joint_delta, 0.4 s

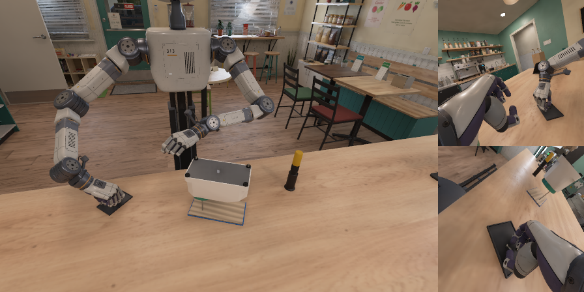R joints 35 51 -52 66 104 -65 -92, 500 -352 2, 1 -1 -100, 10 99 -1, 6, tips 17 32 106, 18 62 108, 6 44 74, -10 40 66, -21 39 59. L joints 38 28 -71 107 13 -18 56, 476 -118 195, 14 -69 -71, -65 48 -59, 12, tips 18 -28 107, 17 -66 108, 6 -44 74, -10 -40 66, -21 -39 60. Torso joints 759. Base. Camera 1192 -97 687, -81 22 -55, 25 97 2

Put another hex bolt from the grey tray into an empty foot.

R498492500486499501491499t500500500i500500500m500500500r500500500l500500501 L501499500499500500500501t500500500i500500500m500500499r500500500l501501499
